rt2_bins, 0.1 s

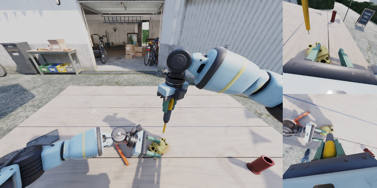R 513 -120 280, 0 0 -100, 48 -88 0, 31. L 447 -84 70, -11 -93 -34, -99 12 0, 60. Base. Camera 206 0 562, 83 0 -56, 0 -100 0

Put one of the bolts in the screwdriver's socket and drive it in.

0 128 128 123 128 128 128 254 128 128 126 128 128 128 117 128 128 128
